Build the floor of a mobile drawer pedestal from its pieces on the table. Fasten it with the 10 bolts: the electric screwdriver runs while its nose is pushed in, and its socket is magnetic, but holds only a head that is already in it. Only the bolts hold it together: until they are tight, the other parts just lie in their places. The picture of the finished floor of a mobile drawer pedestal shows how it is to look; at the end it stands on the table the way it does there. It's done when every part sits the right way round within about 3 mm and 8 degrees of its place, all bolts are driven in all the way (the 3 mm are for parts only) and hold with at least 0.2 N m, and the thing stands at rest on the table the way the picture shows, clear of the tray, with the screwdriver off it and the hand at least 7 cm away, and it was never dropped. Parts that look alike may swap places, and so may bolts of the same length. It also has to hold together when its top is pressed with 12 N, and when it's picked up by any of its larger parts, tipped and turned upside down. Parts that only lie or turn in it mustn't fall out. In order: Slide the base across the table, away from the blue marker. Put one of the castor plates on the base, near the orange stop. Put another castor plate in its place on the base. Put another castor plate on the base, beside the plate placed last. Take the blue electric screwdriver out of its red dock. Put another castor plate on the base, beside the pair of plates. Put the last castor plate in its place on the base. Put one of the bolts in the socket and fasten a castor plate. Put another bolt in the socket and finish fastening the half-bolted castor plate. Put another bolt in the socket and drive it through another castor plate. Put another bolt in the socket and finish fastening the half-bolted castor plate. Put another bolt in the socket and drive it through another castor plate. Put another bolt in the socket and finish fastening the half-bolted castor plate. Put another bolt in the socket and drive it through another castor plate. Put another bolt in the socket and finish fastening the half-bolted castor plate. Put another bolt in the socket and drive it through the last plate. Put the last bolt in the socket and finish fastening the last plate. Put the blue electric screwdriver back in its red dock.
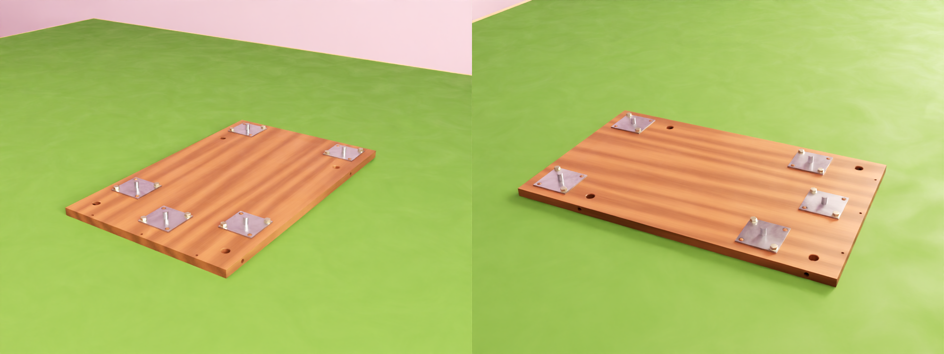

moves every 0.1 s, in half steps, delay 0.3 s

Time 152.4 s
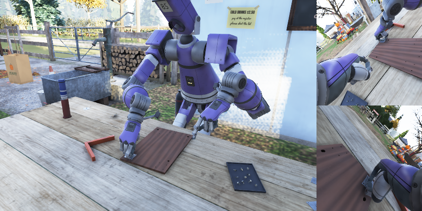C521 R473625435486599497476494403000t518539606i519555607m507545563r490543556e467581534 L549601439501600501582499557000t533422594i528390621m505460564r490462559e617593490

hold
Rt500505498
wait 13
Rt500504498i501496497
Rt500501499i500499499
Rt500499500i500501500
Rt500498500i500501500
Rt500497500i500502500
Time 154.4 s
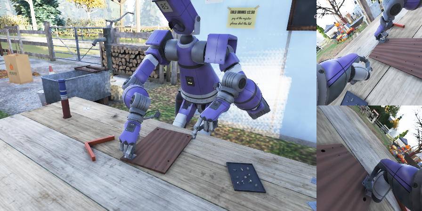C521 R473625435486599497476494403000t518539606i519555607m507545563r490543556e467581534 L549601439501600501582499557000t533422594i528390621m505460564r490462559e617593490

Rt500497500i500503500
Rt500496500i499504500
Rm500499504r500499504
Rm500499506r500498506
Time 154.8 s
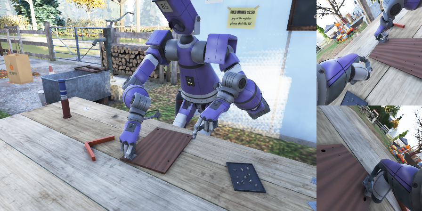C521 R473625435486599497476494403000t518537606i519557607m507545563r490543556e467581534 L549601439501600501582499557000t533422594i528390621m505460564r490462559e617593490

Ri500501500r500497507
Rt500499500m500500506r500499505
R500498500m499500506r500500504
R500494500r500500503
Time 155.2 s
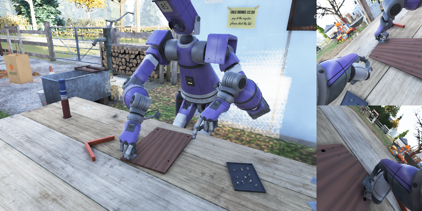C521 R473625435486599497476494403003t518534606i518560607m507544567r490541560e467581534 L549601439501600501582499557000t533422594i528390621m505460564r490462559e617593490

R499484502
R497476500
R494464501m500500501
R493458502
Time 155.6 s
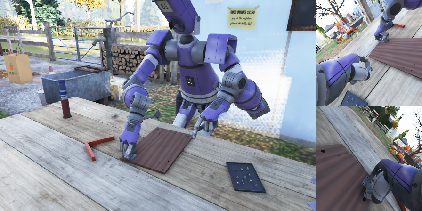C521 R473624435486599497476494403004t518533606i518561608m506544573r490540565e467581534 L549601439501600501582499557000t533422594i528390621m505460564r490462559e617593490

R493458502e481482498
R494464501
R497472500500500500500
R500484500
